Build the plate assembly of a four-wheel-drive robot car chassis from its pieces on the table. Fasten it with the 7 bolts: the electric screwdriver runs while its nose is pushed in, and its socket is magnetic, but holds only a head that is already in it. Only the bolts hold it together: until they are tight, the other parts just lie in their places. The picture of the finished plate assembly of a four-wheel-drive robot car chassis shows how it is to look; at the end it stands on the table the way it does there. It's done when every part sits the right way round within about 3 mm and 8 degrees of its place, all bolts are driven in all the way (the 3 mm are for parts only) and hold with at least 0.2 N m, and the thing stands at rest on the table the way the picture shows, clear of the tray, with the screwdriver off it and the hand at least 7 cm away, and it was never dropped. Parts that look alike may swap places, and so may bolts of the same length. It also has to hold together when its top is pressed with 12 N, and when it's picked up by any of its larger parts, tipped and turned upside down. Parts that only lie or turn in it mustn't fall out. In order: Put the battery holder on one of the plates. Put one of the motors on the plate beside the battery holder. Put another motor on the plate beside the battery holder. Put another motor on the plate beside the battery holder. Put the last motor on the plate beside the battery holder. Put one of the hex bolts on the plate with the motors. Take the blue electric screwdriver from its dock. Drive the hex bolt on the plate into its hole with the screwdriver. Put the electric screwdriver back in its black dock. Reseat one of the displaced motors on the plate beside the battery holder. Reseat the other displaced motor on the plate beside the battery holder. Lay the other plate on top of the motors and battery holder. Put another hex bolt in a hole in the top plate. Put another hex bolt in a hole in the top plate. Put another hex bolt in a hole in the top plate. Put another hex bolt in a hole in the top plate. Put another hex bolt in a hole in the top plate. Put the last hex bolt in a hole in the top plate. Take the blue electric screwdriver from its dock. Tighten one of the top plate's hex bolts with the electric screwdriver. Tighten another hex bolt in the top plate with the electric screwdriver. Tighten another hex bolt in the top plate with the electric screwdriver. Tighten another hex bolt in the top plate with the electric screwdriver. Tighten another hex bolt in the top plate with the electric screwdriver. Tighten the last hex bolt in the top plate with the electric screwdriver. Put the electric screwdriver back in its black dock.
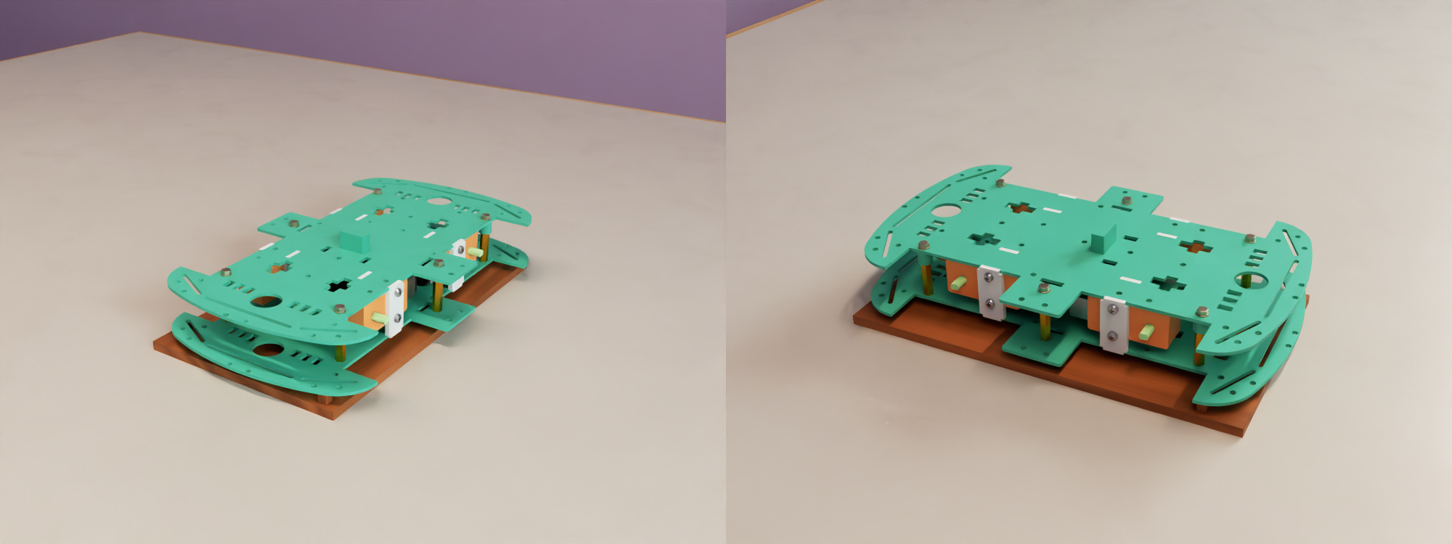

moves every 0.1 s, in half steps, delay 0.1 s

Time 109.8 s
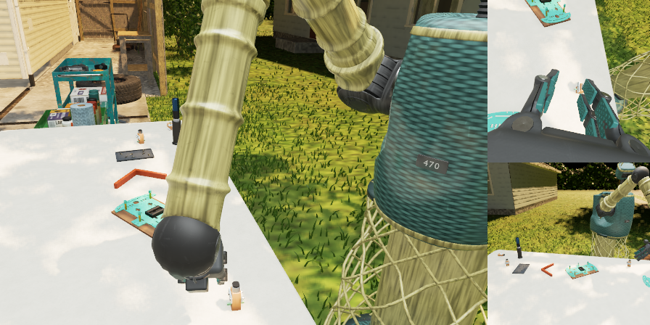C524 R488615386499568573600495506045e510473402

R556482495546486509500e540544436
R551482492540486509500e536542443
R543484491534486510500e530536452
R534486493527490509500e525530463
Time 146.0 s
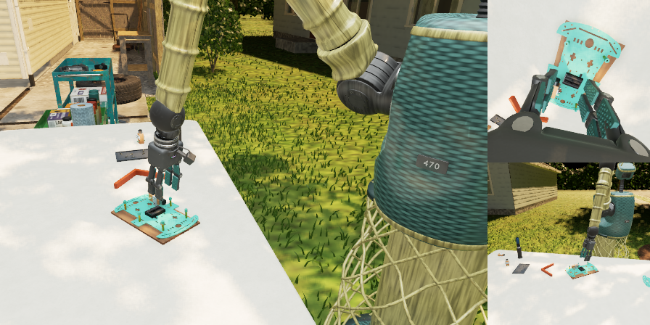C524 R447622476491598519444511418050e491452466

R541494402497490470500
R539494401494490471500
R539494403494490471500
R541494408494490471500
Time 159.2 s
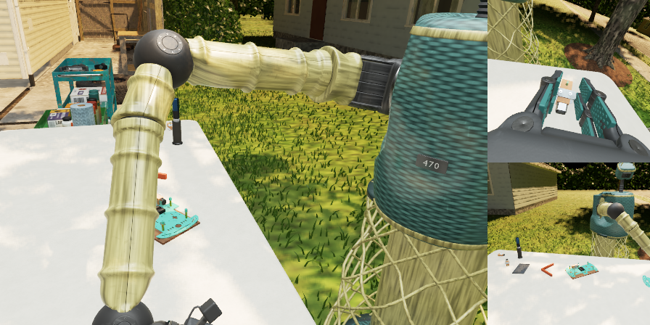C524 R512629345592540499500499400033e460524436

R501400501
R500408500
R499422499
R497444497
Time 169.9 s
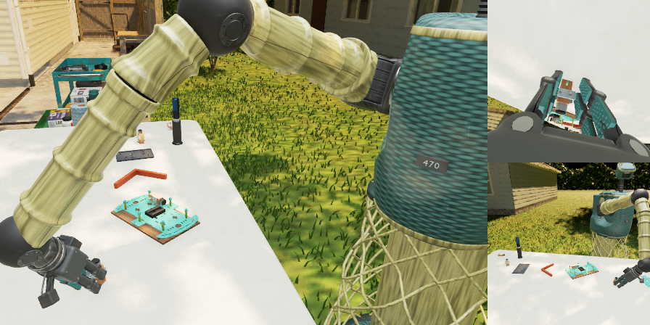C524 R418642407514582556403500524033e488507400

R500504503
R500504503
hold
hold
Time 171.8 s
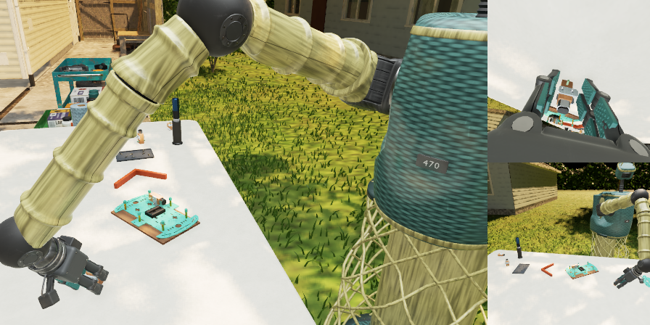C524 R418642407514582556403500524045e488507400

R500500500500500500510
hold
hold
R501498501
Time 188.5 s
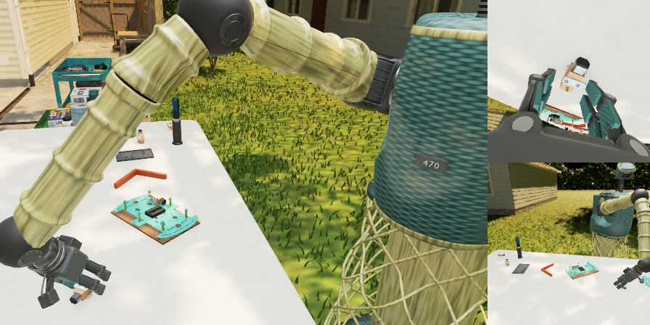C524 R417641407514582556403500524056e488507400

R497474486
R496462483
R497450486e509472505
R498434490
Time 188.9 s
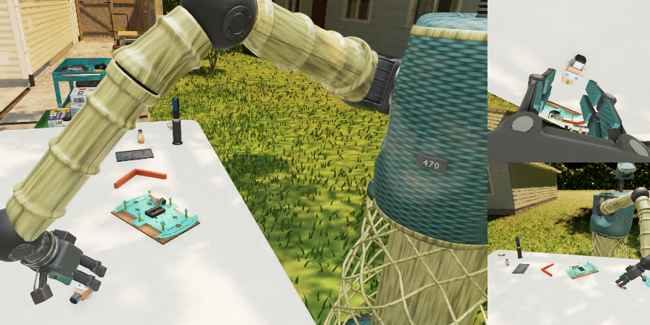C524 R417634404514582556403500524056e490502400

R498422496501498499490
R501424499501492496500e515448516
R503438497498488493500
R504456498498482487500
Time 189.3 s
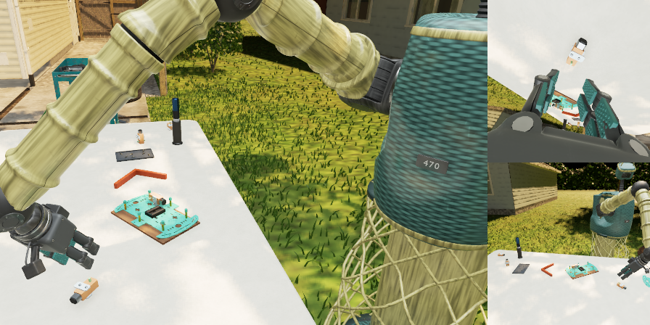C524 R417619403513582556402503519046e493492404

R506472500496474483500
R506482500496470480500
R506486500496470480500
R506490500495470479500
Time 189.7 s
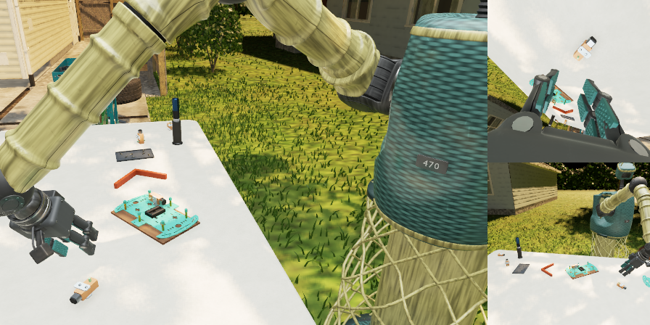C524 R418614403512582556401516498046e493487407

R504490501495470479500
R504488501495470482500
R507488501495468482500
R509488502496468480500e490482526
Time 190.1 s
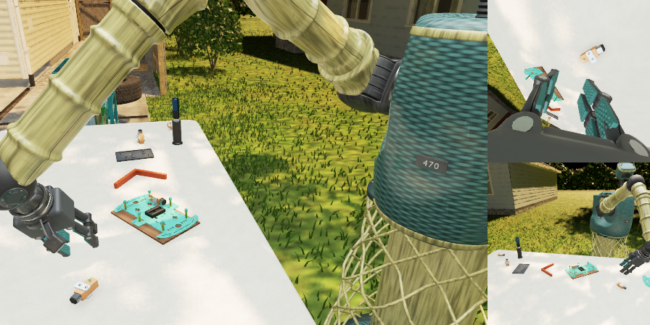C524 R419612403511582556408530474046e492483412

R507490501496468480500
R506492503495468482500
R507494501495468482500
R507492501495468482500
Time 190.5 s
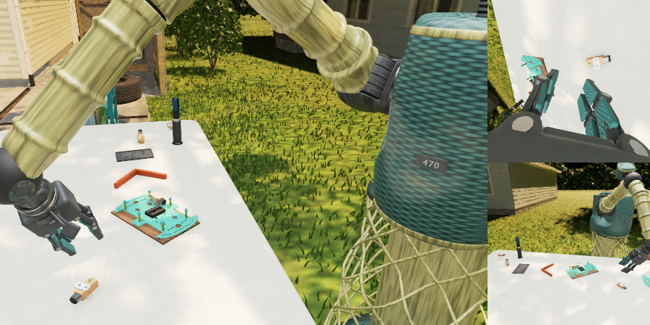C524 R420610404509583555422541452046e490480417

R506490503495468482500
R507492504498468482500e491488527
R507494504498468482500
R507494504496468483500
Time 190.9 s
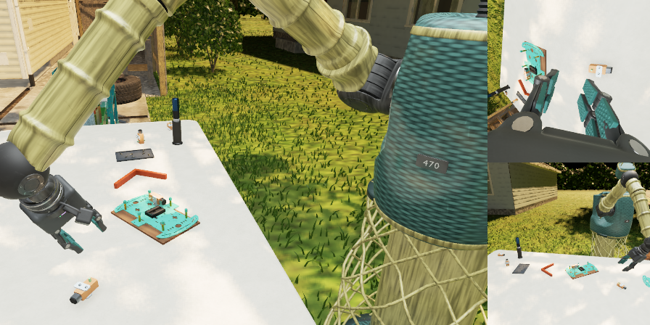C524 R421609404507583555442549434046e488477423

R506492503496466483500
R509494502496466483500
R509494502498466485500
R506494503498466485500
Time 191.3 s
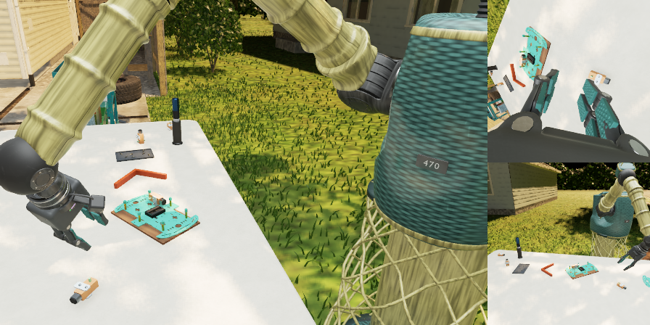C524 R423608405503584555467552421046e487474427

R506492500498468485500e491490527
R506492500498468485500
R506496503499466486500
R507498501499464486500
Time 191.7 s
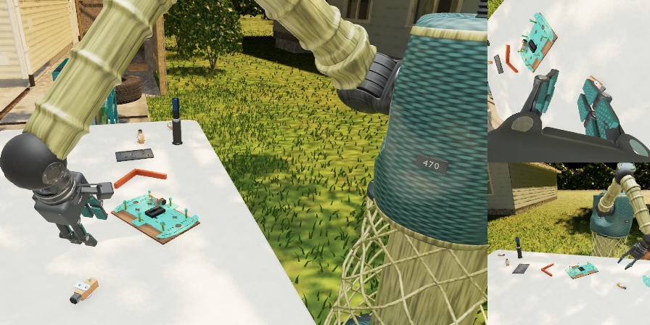C524 R424606405499584554494554416046e486472432

R507496501499464486500
R509494502499466489500
R509496502499466489500e498488520
R507498501502466489500
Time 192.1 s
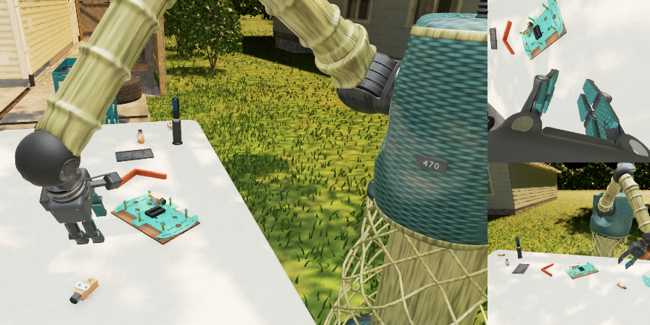C524 R425606405493585552521553418046e486470436

R506500503502466489500
R507498501501466490500
R509496502501464490500e498490523
R507498504504464490500
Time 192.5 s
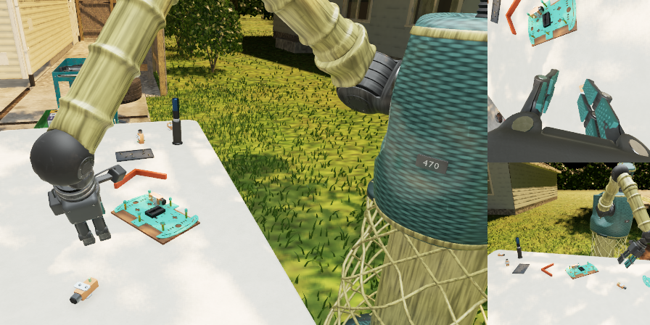C524 R427605406486585551546551427046e486467439

R506502505505464491500
R506502503504464493500
R507502501505464494500
R506500503507464493500e502494507
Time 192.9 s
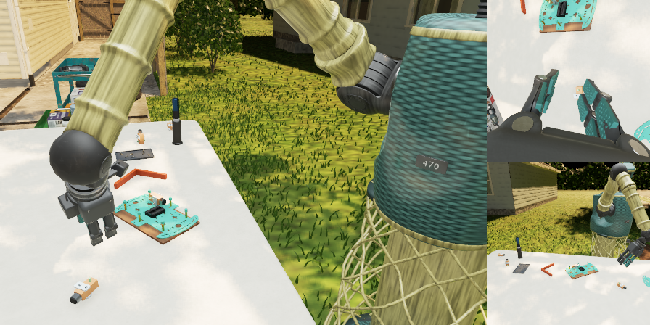C524 R428606407478584549567550445046e487466441

R506502503507464493500
R504502501505466494500
R507502501507466495500
R507502501510464495500e507492498
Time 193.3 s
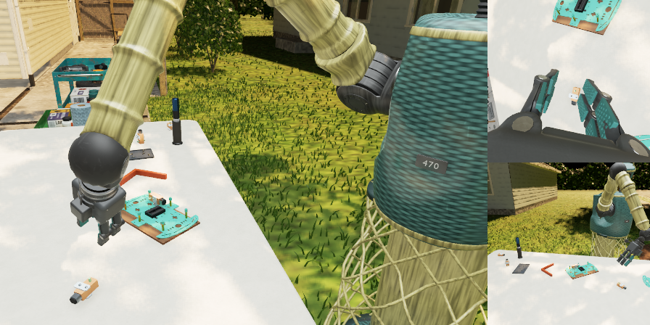C524 R429607407469583546581549467046e488464441

R506504503513464498500
R506506503513466498500
R506506503513466498500e512496487
R507506501514464499500
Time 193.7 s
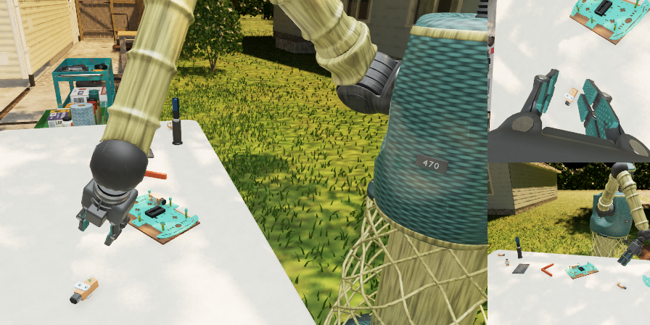C524 R430608408459580545587549494046e491463439

R506506503514464499500
R506508503514466499500e512496484
R506508503514468499500
R506510503516468501500
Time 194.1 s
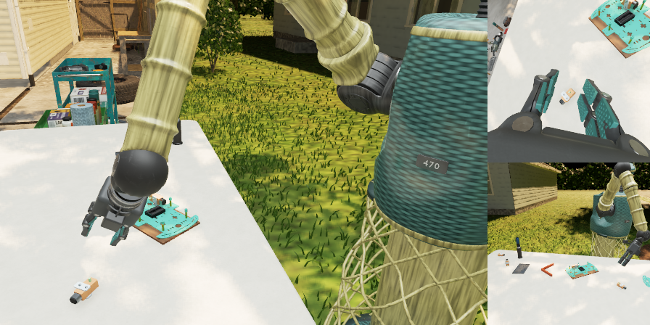C524 R431610408448575541586547522046e494462435

R507510501519468503500
R508512500520468505500e521508459
R507512501521470503500
R506514503521470503500
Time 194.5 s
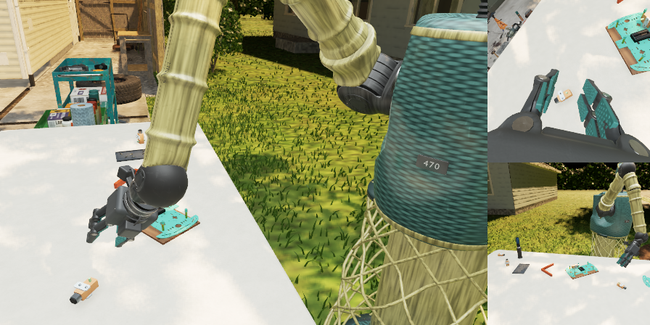C524 R432612409437568538576543548046e498463426

R506514503522470506500
R507514501522470506500
R506514500523472505500
R506518503523474505500e512524457
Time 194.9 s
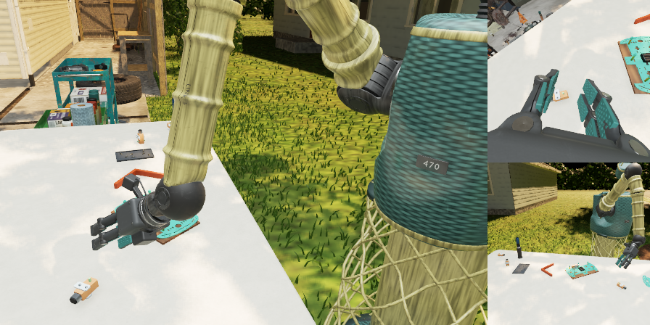C524 R433615409427560533562536570046e503467416

R504522504524474506500
R504526504527474509500
R504530501529476510500
R506530500529478510500
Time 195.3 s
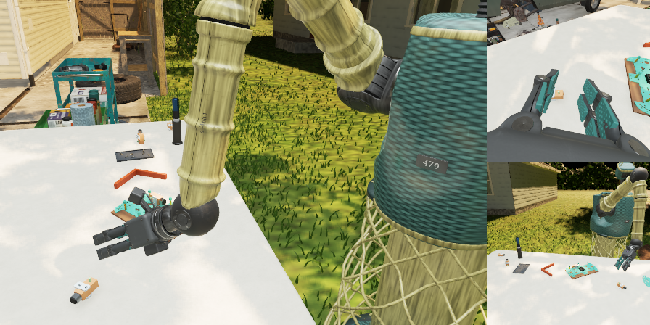C524 R434621410418550530545523586046e506475404

R504530501530478509500
R506530503527478509500e515556448
R506532503524480509500
R503534503522484506500
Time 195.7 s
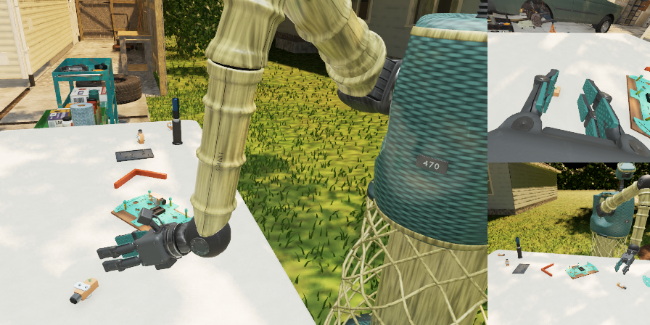C524 R435627410412540526532509594046e509484395

R501538501517488505500
R503534500
R504526501503498503500
R503512500
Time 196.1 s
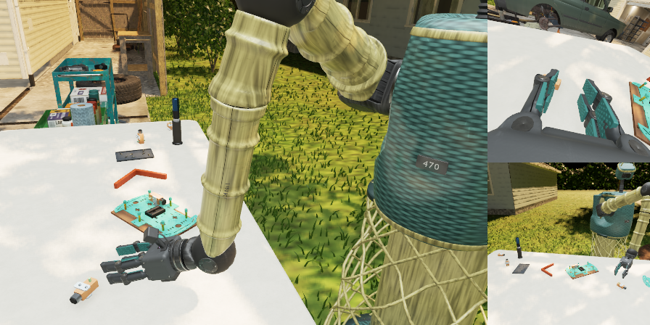C524 R435635410409534523524500597046e510497386

R503504500
hold
R500500500
hold
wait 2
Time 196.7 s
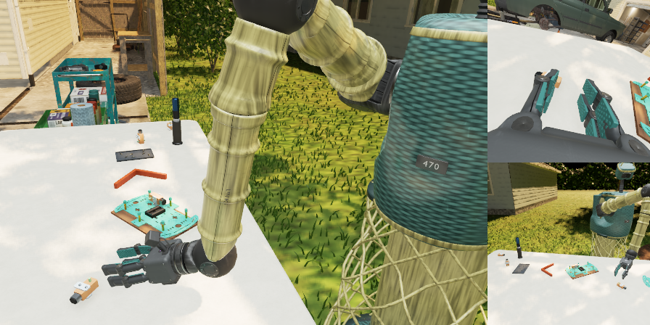C524 R435636410409534523524500597046e510498386

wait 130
R500498500
R501492501
R501484501
R501470499e505470513
R500454497500500500504
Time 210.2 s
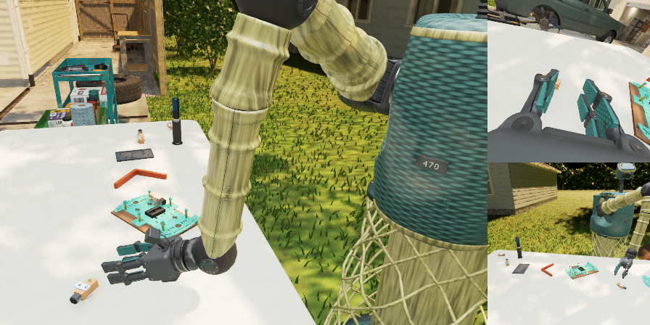C524 R435632410409534523524500597046e510495387

R500436503
R502422504
R501420501e530426527
R501432499
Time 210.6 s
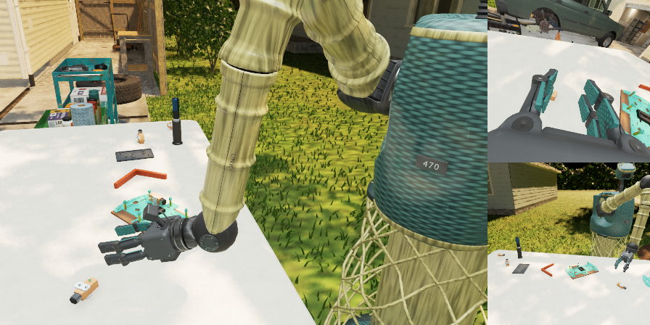C524 R436617410409534522524500597050e516480392

R500454500
R500472500
hold
R500496500
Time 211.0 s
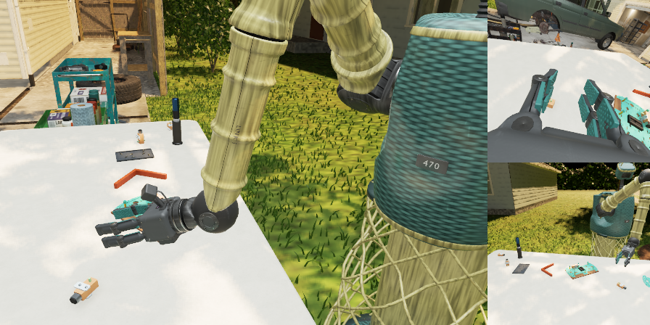C524 R436610410409534523524500597050e520474394

hold
hold
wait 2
R499500501497502500500
R496498504493506502500
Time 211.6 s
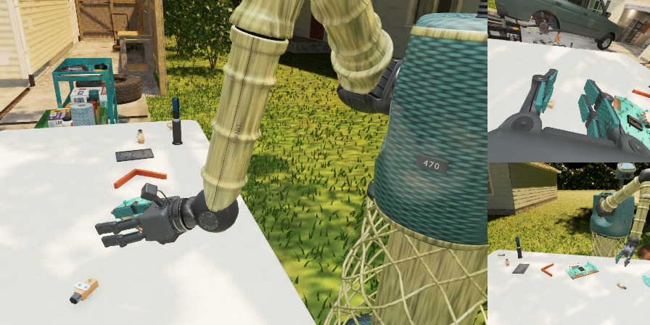C524 R436610410409534523524500597050e519474395

R492494506490510505500
R489492509483516506500e497502500
R485492513478522510500
R482490516472526513500e493502505
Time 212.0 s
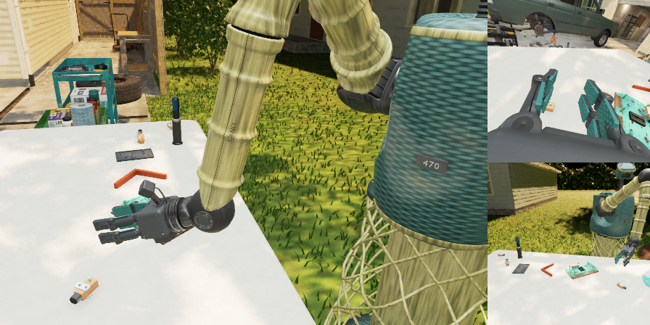C524 R433609412410533528533511594050e518474395

R481490521467532516500e493504505
R480488522461536519500e490504505
R478488524456540522500e487502505
R480490525453544525500e486504506
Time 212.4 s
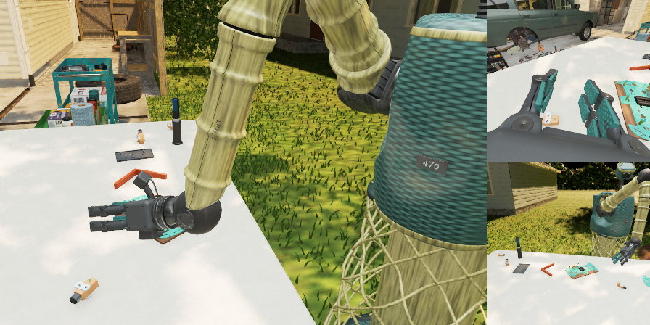C524 R430607416414531539549535580050e517474396

R480492528450548528500e485504508
R483494528448552531500e483504509
R484494526445556536500
R488498522445558539500e482506511
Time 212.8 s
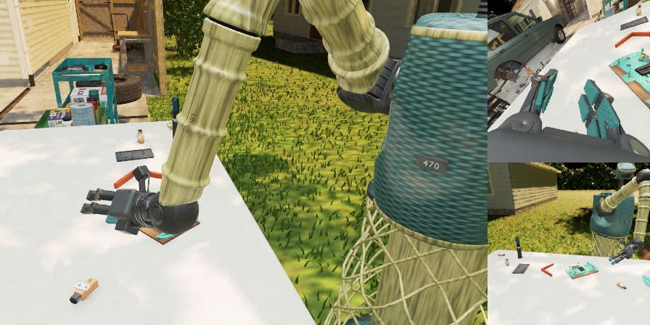C524 R425605423426533559559574533050e512475399

R490500520444560541500e483506509
R494504516443564545500
R495506512444566546500e481504512
R497510506444568546500
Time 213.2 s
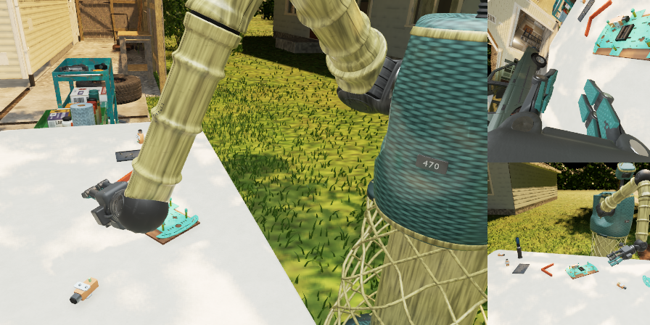C524 R423606427445540573533591475050e508476401

R499510499446570548500
R500512492450572549500
R498514485453572546500e482508508
R496514478454572545500
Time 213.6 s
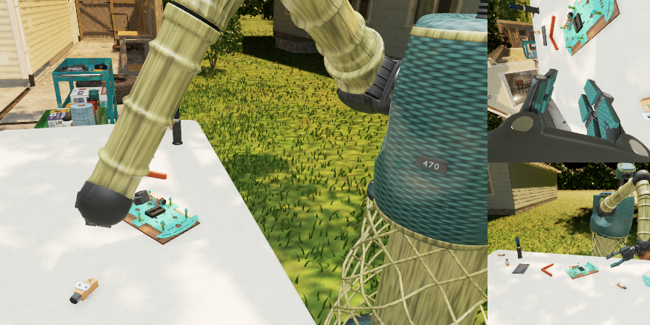C524 R423608426469554578476575438050e504477404

R496514472458572543500
R494512468461572540500
R491510462463570537500
R490508458466568534500
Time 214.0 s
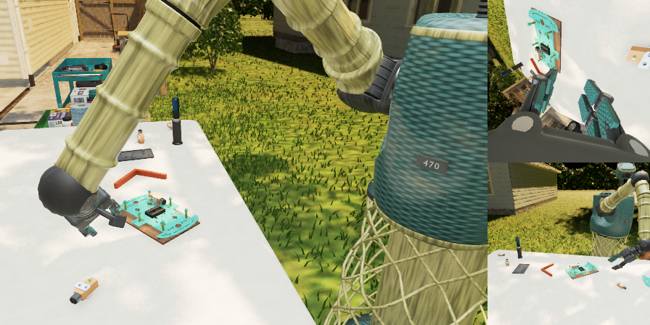C524 R421611419489571570425540448050e500479406

R489506455469566531500
R488502454471564525500
R487500455474558522500
R485498460477554519500
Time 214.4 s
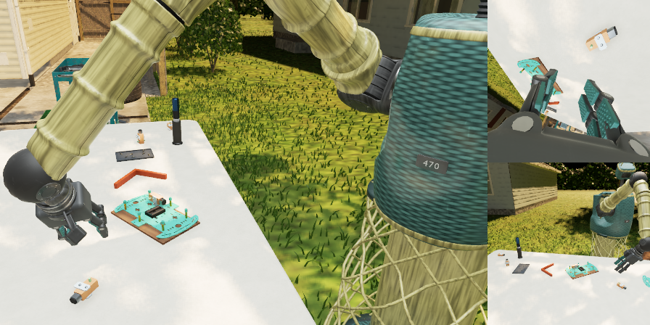C524 R419612411502582557403515481050e498480408

R486496462480548517500
R487496464482542514500
R489496468485536511500
R489496474488530508500
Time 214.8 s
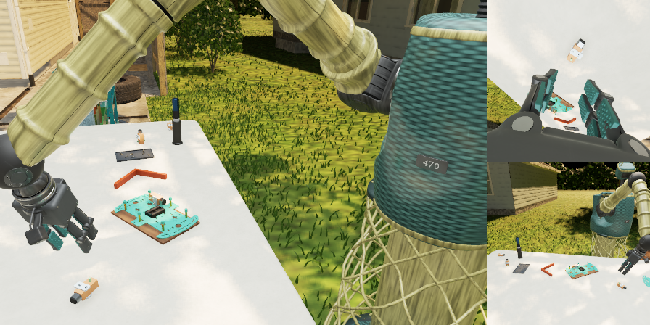C524 R415612401509591540402501520050e495480410

R490496478490524505500
R494496486492518503500
R497498492496510502500
R500498497499504501500
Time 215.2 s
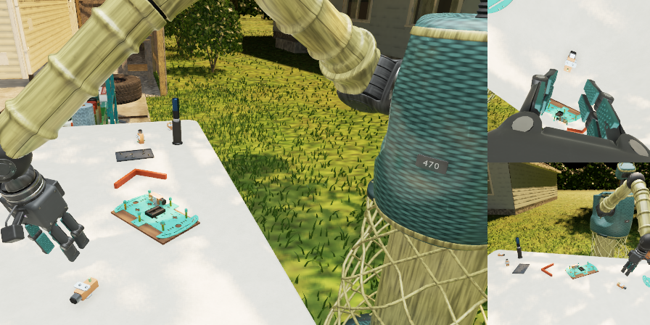C524 R413611397512594532407500536050e494481412

R501498499
hold
hold
hold
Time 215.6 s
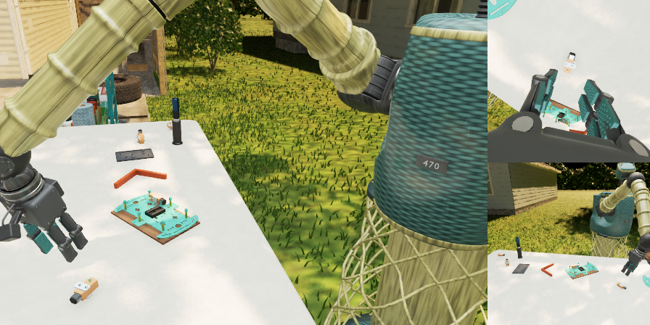C524 R413611397512594532407499537050e494480412

hold
R500506500
R500516500
R500536500
R499554501
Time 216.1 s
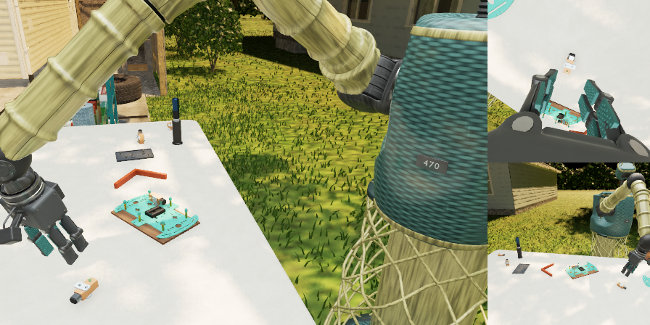C524 R413614397512594532407499537050e493482411

R497564500
R499564499
R501550499
R504530498
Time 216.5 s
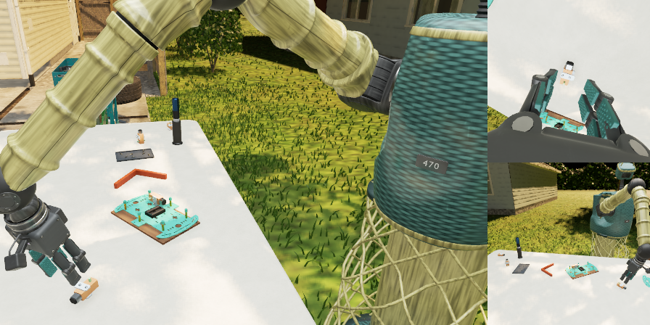C524 R413628397512594532407499537050e489492408

R504514498
hold
hold
hold
hold
